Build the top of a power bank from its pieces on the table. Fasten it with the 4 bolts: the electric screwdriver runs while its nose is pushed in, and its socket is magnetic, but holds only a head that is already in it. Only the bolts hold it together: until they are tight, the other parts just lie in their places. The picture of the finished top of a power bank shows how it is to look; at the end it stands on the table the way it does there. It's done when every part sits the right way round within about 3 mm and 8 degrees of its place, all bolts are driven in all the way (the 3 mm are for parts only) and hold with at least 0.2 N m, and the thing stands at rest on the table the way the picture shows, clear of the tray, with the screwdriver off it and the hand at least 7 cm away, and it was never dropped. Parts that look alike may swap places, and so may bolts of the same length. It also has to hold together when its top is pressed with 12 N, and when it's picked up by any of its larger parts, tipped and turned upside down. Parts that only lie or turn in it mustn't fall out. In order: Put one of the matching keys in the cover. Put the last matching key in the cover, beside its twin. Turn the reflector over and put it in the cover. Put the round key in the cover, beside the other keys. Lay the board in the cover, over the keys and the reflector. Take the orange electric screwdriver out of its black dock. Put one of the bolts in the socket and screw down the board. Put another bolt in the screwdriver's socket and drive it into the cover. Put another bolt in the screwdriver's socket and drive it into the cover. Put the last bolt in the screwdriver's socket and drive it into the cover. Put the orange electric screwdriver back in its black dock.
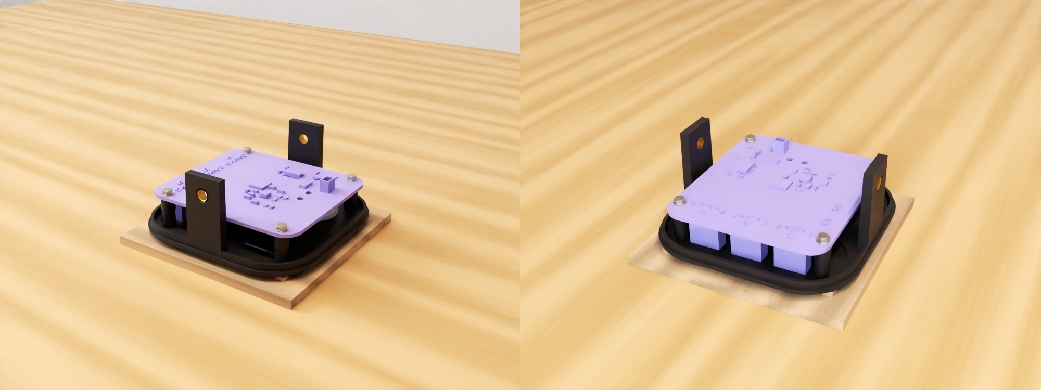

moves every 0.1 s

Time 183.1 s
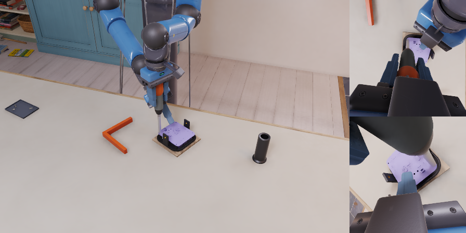C538 R497689479546571447411535470000e432612571 L486659471501600500576499565037e511615545

L500500502
hold
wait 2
L500500500
hold
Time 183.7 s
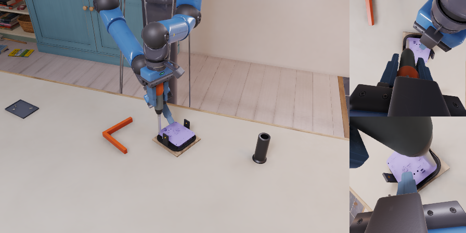C538 R497689479546571447411535470000e432612571 L486659471501600499576500565037e511615546

hold
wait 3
L500501500
L500503500
L500504500
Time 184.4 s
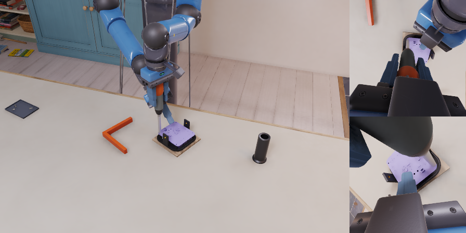C538 R497688479546571447411535470000e432612571 L486659471501600499576500565037e511615546

L500504500
L500504500
L500504500
L500504500
